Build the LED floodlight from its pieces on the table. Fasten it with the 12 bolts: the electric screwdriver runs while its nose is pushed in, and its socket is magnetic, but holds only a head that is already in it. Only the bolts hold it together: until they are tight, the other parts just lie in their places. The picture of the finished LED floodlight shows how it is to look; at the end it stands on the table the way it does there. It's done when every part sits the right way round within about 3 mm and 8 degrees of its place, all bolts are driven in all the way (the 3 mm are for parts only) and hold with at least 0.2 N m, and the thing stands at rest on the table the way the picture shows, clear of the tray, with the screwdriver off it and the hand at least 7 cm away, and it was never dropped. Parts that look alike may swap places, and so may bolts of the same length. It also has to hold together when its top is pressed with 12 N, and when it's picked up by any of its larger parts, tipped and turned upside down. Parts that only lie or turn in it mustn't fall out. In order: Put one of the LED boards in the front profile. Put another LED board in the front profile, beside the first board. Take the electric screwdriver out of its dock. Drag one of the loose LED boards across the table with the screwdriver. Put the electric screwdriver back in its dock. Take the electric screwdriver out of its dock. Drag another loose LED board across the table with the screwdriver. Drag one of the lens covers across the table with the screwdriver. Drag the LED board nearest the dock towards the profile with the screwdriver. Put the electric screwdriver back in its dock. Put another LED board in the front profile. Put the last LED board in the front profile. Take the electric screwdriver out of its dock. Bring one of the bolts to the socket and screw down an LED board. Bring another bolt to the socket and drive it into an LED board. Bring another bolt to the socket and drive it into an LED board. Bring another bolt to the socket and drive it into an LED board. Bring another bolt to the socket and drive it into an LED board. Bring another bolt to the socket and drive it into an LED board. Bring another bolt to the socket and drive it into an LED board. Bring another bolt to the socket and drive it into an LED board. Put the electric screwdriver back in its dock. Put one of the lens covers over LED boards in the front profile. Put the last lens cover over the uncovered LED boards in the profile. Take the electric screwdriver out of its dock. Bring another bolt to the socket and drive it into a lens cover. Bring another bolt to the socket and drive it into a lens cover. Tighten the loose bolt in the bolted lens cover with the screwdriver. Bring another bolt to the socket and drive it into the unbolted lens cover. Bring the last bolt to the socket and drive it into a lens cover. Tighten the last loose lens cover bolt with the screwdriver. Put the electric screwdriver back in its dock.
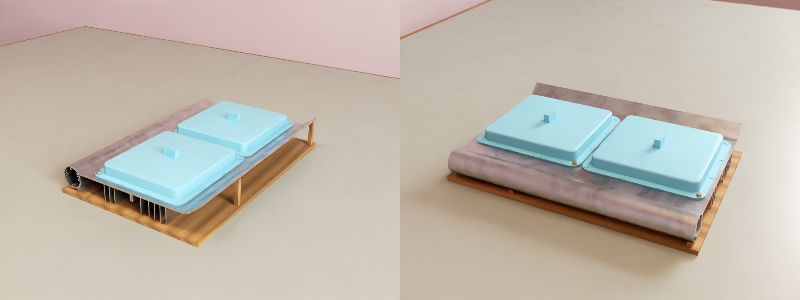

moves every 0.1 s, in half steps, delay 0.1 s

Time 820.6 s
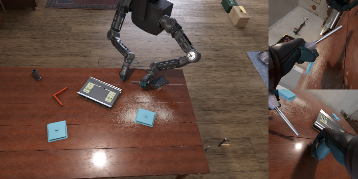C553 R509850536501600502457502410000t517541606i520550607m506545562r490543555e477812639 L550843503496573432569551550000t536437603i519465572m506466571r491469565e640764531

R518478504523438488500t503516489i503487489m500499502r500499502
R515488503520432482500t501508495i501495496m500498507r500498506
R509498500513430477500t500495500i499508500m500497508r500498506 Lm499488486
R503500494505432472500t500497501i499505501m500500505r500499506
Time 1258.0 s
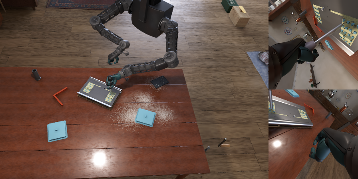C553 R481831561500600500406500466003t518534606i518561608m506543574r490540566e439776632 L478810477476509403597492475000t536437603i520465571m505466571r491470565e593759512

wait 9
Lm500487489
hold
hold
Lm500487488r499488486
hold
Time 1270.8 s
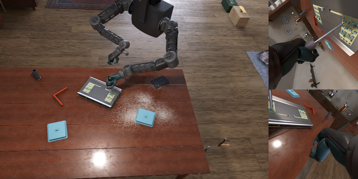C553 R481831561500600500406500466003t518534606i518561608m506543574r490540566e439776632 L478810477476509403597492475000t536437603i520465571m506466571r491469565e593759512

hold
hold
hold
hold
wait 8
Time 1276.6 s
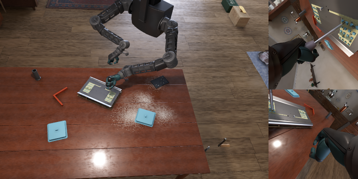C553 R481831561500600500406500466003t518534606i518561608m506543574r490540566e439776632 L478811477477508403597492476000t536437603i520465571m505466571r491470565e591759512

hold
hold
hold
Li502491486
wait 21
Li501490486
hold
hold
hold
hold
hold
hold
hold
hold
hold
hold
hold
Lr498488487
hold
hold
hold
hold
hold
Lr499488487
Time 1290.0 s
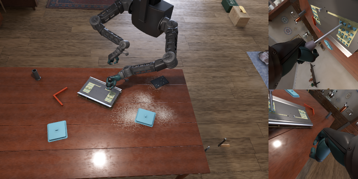C553 R481831561500600500406500466003t518534606i518561608m506543574r490540566e439776632 L478813477477508403597492476000t536437603i520465571m505466571r491470565e592760512

L502502504
L498502505
L496502505
L495502503
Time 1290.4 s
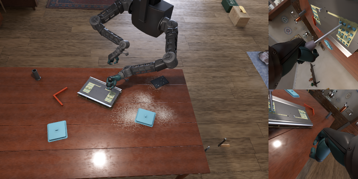C553 R481831561500600500406500466003t518534606i518561608m506543574r490540566e439776632 L478813477477507403597493476000t536437603i520465571m505466571r491470565e592761512

L494502501
L497502499
L498502496
L501502497
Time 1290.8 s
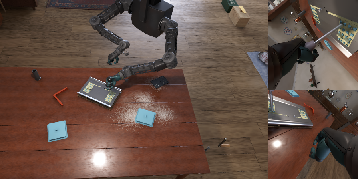C553 R481831561500600500406500466003t518534606i518561608m506543574r490540566e439776632 L478813477477508403597492476000t536437603i520465571m505466571r491469565e591760512

L504502498r499488486
L504500500
L502502504
Li501490486
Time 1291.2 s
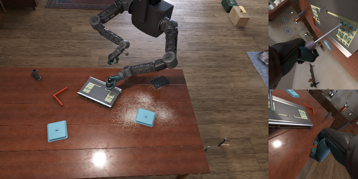C553 R481831561500600500406500466003t518534606i518561608m506543574r490540566e439776632 L478813476477509403597492476000t536437603i520465571m505466571r491470565e592760512

L502504504
L502506504
L503508501
L503510501
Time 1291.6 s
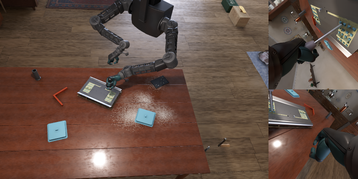C553 R481831561500600500406500466003t518534606i518561608m506543574r490540566e439776632 L478813477477508403597492476000t536437603i519465571m505466571r491470565e592761512

hold
hold
L504508503
hold
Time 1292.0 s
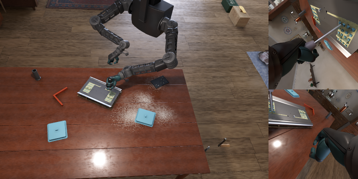C553 R481831561500600500406500466003t518534606i518561608m506543574r490540566e439776632 L478813476477508403597493476000t536437603i519465571m505466571r491470565e592761512

hold
L501508502
hold
hold
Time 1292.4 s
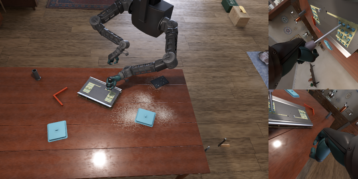C553 R481831561500600500406500466003t518534606i518561608m506543574r490540566e439776632 L478814476477509403597493476000t536437603i519465571m505466571r491470565e592761513

L503508501
hold
hold
hold
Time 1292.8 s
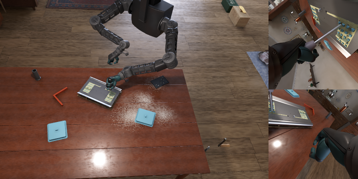C553 R481831561500600500406500466003t518534606i518561608m506543574r490540566e439776632 L478814476477509403597493476000t536437603i519465571m505466571r491470565e592761513

hold
hold
L501508502
hold
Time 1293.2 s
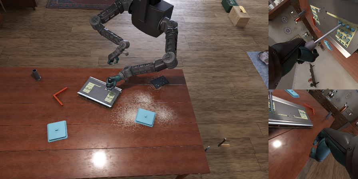C553 R481831561500600500406500466003t518534606i518561608m506543574r490540566e439776632 L478814476477509403597493476000t536437603i519465571m505466571r491470565e592761513

Lr498488487
Li502490487
L504508503
hold
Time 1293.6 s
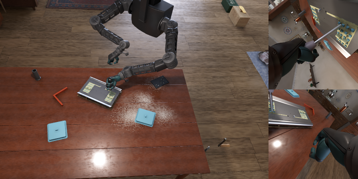C553 R481831561500600500406500466003t518534606i518561608m506543574r490540566e439776632 L478814476477509403597493476000t536437603i519465571m505466571r491470565e592761513

hold
hold
hold
Lr499488487
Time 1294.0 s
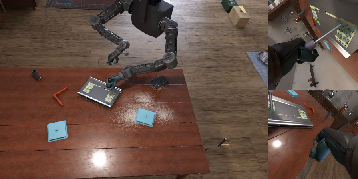C553 R481831561500600500406500466003t518534606i518561608m506543574r490540566e439776632 L478814476477509403597493476000t536437603i520465571m505466571r491470565e592762513

L501508502
hold
hold
hold
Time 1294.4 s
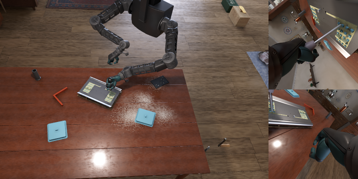C553 R481831561500600500406500466003t518534606i518561608m506543574r490540566e439776632 L478814476477509403597493476000t536437603i520465571m505467570r491470565e592762513

hold
hold
hold
Li502491486r499488486
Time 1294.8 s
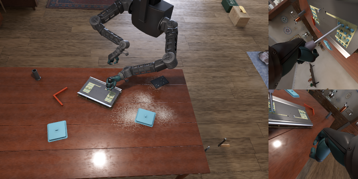C553 R481831561500600500406500466003t518534606i518561608m506543574r490540566e439776632 L478814476477509403597492476000t536437603i520465571m505466571r491470565e592762513

hold
hold
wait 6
Lr500487487
hold
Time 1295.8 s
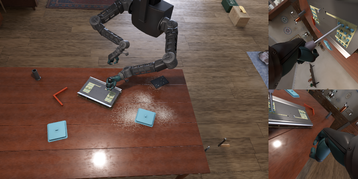C553 R481831561500600500406500466003t518534606i518561608m506543574r490540566e439776632 L478814476477509403597492476000t536437603i520465571m505466571r491470565e592762513

hold
hold
Li501491486
Lr499488486
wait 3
Lr498488487
hold
